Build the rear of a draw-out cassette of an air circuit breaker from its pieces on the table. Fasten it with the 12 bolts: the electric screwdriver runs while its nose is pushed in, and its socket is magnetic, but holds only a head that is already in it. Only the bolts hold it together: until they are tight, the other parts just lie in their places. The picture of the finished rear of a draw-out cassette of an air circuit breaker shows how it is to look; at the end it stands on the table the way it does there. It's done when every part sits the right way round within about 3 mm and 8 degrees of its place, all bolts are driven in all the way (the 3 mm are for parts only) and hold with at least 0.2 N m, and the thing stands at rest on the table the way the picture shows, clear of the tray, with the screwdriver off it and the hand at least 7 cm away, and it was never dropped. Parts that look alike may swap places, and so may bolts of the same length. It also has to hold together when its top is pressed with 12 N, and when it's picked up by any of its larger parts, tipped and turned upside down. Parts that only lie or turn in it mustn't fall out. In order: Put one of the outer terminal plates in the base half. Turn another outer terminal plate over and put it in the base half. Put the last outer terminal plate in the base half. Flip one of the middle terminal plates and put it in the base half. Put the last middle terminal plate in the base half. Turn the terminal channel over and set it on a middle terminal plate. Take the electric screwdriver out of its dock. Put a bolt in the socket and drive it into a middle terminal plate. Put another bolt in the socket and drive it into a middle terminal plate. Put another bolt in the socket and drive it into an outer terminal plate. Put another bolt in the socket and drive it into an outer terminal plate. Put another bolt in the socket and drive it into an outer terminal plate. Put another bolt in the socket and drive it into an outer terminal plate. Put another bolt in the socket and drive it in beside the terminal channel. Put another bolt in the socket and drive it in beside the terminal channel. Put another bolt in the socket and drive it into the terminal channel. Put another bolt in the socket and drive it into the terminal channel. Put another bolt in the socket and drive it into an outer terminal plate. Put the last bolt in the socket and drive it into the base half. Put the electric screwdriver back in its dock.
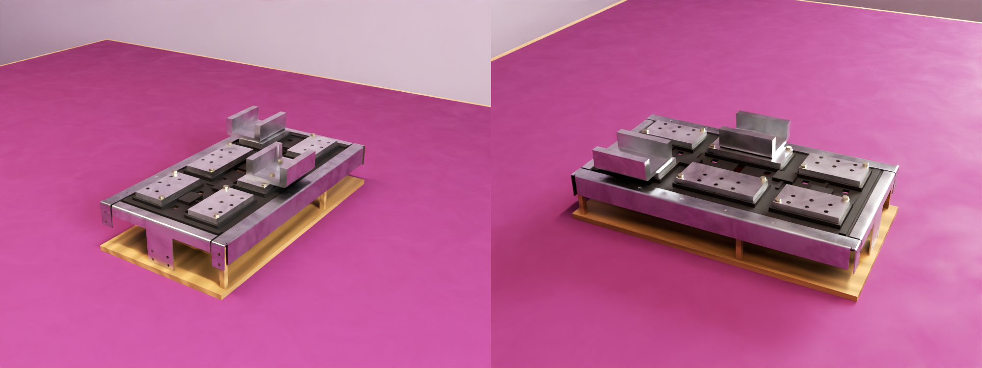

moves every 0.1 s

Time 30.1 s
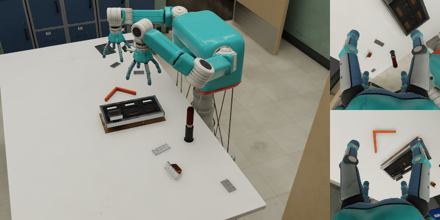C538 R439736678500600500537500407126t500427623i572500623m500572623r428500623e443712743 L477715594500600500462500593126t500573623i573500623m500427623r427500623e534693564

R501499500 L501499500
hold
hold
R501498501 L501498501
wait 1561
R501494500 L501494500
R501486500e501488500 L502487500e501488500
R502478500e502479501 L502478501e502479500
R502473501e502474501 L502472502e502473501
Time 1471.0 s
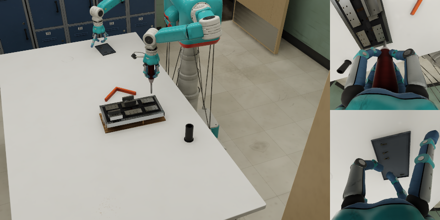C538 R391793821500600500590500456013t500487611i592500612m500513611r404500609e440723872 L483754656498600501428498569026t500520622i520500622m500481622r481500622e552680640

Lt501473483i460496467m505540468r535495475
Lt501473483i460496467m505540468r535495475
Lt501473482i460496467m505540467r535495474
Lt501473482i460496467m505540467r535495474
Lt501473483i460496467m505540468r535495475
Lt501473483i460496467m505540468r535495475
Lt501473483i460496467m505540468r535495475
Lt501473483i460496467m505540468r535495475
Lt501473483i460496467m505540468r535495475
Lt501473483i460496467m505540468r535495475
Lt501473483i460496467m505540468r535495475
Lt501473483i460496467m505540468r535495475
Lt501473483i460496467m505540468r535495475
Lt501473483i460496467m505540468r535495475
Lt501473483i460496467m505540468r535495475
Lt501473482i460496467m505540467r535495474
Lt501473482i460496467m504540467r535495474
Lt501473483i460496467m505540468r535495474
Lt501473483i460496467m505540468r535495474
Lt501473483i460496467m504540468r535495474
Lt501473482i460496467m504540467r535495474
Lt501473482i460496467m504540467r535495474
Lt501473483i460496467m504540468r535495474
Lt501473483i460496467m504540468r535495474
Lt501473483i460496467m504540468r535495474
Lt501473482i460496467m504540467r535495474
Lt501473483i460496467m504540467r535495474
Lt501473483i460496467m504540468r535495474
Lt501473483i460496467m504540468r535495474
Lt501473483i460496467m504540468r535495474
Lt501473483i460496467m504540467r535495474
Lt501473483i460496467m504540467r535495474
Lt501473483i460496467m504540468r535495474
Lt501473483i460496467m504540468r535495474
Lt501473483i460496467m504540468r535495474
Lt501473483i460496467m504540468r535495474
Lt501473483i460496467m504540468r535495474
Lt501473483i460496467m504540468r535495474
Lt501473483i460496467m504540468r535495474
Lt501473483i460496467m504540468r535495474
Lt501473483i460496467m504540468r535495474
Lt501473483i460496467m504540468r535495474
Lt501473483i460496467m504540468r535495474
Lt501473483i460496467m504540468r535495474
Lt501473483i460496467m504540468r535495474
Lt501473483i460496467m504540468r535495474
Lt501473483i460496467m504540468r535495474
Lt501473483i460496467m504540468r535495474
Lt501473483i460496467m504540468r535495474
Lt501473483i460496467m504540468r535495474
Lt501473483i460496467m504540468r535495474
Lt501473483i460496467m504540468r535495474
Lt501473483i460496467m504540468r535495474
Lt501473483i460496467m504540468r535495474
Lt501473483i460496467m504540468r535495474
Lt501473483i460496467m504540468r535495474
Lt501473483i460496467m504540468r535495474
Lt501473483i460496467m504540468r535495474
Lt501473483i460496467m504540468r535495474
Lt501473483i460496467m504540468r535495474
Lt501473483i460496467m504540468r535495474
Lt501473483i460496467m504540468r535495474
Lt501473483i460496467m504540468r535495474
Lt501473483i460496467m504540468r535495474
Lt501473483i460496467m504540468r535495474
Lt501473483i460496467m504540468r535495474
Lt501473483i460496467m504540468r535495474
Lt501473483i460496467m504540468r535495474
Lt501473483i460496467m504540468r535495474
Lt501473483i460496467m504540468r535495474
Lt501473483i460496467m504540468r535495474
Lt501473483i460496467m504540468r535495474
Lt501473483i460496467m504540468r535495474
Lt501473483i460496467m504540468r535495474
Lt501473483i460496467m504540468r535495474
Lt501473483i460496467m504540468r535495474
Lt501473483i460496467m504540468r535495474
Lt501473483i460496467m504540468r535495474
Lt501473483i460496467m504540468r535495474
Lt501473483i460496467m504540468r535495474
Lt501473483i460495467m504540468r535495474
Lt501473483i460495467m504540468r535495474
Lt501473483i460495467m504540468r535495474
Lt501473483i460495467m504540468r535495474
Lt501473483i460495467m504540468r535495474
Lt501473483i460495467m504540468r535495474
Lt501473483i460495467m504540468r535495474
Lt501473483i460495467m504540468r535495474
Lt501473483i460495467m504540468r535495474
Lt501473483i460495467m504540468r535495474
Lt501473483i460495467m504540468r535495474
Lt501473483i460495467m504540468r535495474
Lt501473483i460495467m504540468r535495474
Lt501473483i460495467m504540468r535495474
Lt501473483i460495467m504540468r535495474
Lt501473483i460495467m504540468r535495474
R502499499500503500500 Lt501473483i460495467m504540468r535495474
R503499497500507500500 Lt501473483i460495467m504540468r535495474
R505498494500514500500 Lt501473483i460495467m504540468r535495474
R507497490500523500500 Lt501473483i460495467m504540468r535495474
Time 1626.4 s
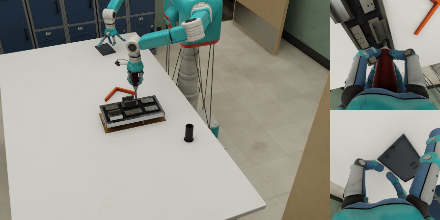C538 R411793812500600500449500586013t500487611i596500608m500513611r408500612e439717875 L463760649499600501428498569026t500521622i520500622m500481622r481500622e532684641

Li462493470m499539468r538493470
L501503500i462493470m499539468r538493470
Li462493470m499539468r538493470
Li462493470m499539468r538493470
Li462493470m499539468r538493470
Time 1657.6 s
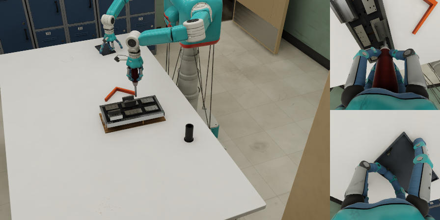C538 R409804814501600497451503587000t500495610i577500621m500506610r424500622e441724875 L463754649499600500428499569026t500521622i520500622m500481622r481500622e534684641

R498497506503501501500 Li462494470r538494470
R498497504502500501500 Li462494469r538494469
R499498503 Li462494469r538494469
Li462494469r538494469
Li462494469r538494469
Rt500514489 Li462494469r538494469
Li462494469r538494469
Rm500475466 Li462494469r538494469
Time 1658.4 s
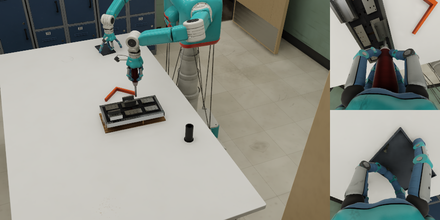C538 R408804815500600500452500588000t500495611i577500621m500506611r424500622e441724875 L463754649499600500428499569026t500521622i520500622m500481622r481500622e534684641

Li462494469r538494469
Rt500513489m500475467 Li462494469r538494469
Rt500510493i498500501m500478474r501500501 Li462494469r538494469
R501499500t500506497m500482480r502500501 Li462494469r538494469
R501501500t500503499m500485484 Li462494469r538494469
R501503501t500502499m500487486r501500500 Li462494470r538494469
R501504501t500501499m500490489 Li462494470r538494469
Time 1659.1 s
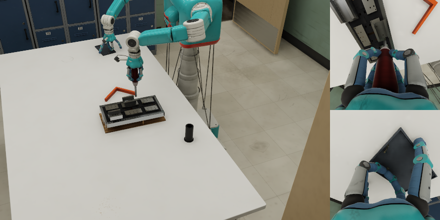C538 R408805815500600500452500588000t500495611i578500621m500505610r426500622e441724874 L463754649499600500428499569026t500521622i520500622m500481622r481500622e534684641

R502504501t500501500m500491492r499500500 Li462494469r538494469
R502503501i497500501m500493493r499500500 Li462494469r538494469
R502504501t500501500i498500501m500494494 Li462494470r538494469
Rt500501499i499500501m500499499 Li462494470r538494469
R503503501500500501500t500500499i500500501m500502502 Li462494470r538494469
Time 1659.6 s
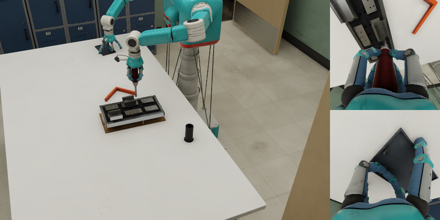C538 R408806815500600500452500588000t500494611i579500621m500504609r424500622e441725874 L463754649498600500428499569026t500521622i520500622m500481622r481500622e534684641

Rt500498499i499500500m500504502 Li462494470r538494470
Rt500497499i500500499m500505501 Li462494470r538494470
Rt500495500i501500499m500506501 Li462494470r538494470
Ri506500497m500505501r493500496 Li462494470r538494469
Rt500497501i509500495m500504501r490500494 Li462495470r538494469
